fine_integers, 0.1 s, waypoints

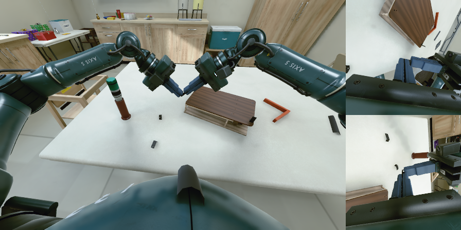R 473 -8 201, 1 70 -71, 1 71 70, 1. L 468 24 192, 0 -71 -70, -1 -70 71, 3. Base. Head 6 45. Camera 110 8 432, 70 7 -71, 10 -99 0
47269,-793,20148,138,29011,11964,127,46815,2441,19183,23520,-66,36,329,0,0,0,1045,7844

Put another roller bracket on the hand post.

47261,-872,20141,-23,28995,12078,260,46812,2463,19196,23595,-90,-3,968,1,-7,3,1073,7872
